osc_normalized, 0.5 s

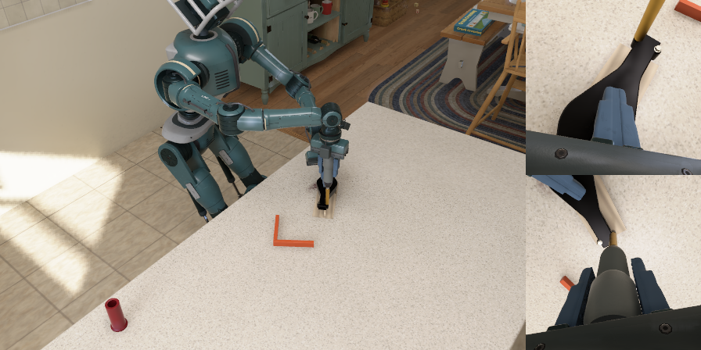R 613 -237 195, 1 -1 -100, 100 -2 1, 38. L 578 -150 69, 41 -58 -70, -82 -57 -1, 0. Base. Camera 1042 -1500 1199, -37 70 -61, 90 44 -4

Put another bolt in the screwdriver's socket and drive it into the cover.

[0.001, -0.008, -0.004, 0.000, 0.000, 0.000, 0.49, 0.000, 0.000, 0.000, 0.000, 0.000, 0.000, 0.99, 0.000, 0.000, 0.000]
